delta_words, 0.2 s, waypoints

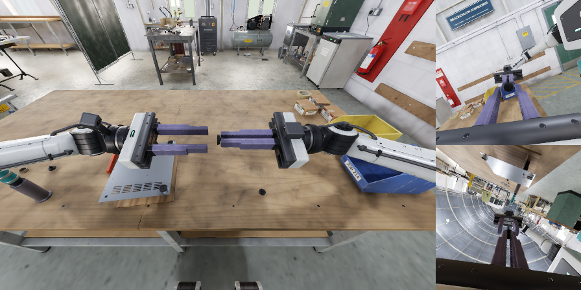R 18 230 249, -100 0 -1, 0 26 -97, 8. L -35 231 249, 100 0 0, 0 26 -97, 38. Base. Head 0 45. Camera 532, 0 71 71, 100 0 0

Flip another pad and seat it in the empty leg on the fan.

R close 8 L right 12 tipaway 0
